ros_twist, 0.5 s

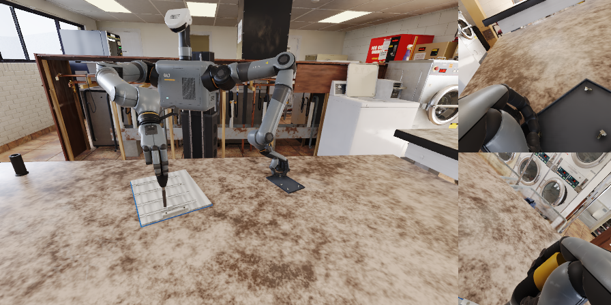R 639 183 948, 2 4 -100, 83 56 4, 27, tips 17 27 123, 26 70 125, 6 70 124, -14 42 56. L 230 543 761, 21 14 -97, 57 -82 1, 0, tips 18 -39 107, 24 -51 109, 6 -44 70, -13 -40 62. Base. Camera 1150 526 1245, -90 -23 -38, -26 97 2

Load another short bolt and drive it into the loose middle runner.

right_twist: {linear: {x: 0.000, y: 0.000, z: 0.000}, angular: {x: 0.00, y: 0.00, z: 0.00}}
right_gripper: {position: 0.011}
right_thumb: {thumb_x: 0.000, thumb_y: 0.000, thumb_z: 0.000}
right_index: {index_x: 0.000, index_y: 0.000, index_z: -0.002}
right_middle: {middle_x: 0.000, middle_y: 0.000, middle_z: 0.000}
right_ring: {ring_x: 0.000, ring_y: 0.000, ring_z: 0.000}
left_twist: {linear: {x: 0.000, y: 0.000, z: 0.000}, angular: {x: 0.00, y: 0.00, z: 0.00}}
left_gripper: {position: 0.000}
left_thumb: {thumb_x: 0.000, thumb_y: 0.000, thumb_z: 0.000}
left_index: {index_x: 0.000, index_y: 0.000, index_z: 0.000}
left_middle: {middle_x: 0.000, middle_y: 0.000, middle_z: 0.000}
left_ring: {ring_x: 0.000, ring_y: 0.000, ring_z: 0.000}
cmd_vel: {linear: {x: 0.000, y: 0.000}, angular: {z: 0.000}}
